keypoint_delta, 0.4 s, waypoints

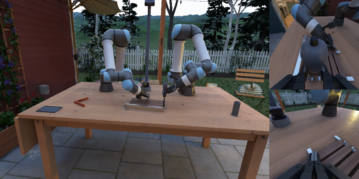R 114 424 1230, 60 52 61, 72 -1 -69, 0. L 236 336 1083, -80 57 20, 24 -1 97, 29. Camera 470, 0 28 96, 100 -1 0

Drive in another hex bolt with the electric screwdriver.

R501502501495502503501502497 L500492501492499472505498528
